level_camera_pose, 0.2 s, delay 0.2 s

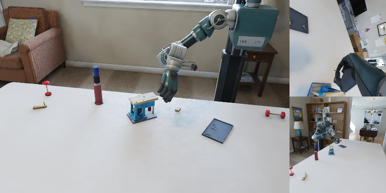R 91 537 869, -42 91 -1, 9 3 -100, 0, tips 18 40 106, 19 53 108, 7 43 71, -10 40 63, -21 39 57. Base. Camera 662, 1 51 86, 100 -1 0
R523634467458591499509503400000t500500500i500500500m500500500r500500500l500500500 B500500500

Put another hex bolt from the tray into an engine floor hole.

R508628473450584520465502406000t500502499i500498499m500500499r500501500
